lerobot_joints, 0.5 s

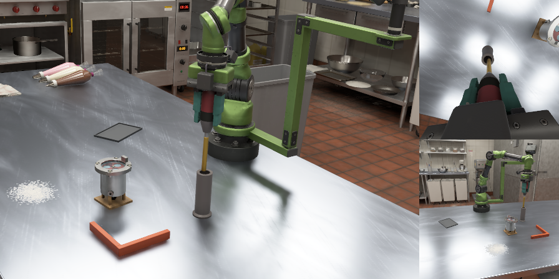R joints -35 18 9 84 -155 -94 -141, 321 285 252, 1 -1 -100, 55 -83 1, 36. Camera 1037 1230 657, -57 -74 -36, -81 59 6
{"j1.pos": -35.1, "j2.pos": 17.5, "j3.pos": 8.7, "j4.pos": 84.0, "j5.pos": -155.1, "j6.pos": -93.9, "j7.pos": -141.4, "grip.pos": 38}

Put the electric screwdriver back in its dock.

{"j1.pos": -35.2, "j2.pos": 20.0, "j3.pos": 8.6, "j4.pos": 92.7, "j5.pos": -160.8, "j6.pos": -79.4, "j7.pos": -146.6, "grip.pos": 27}
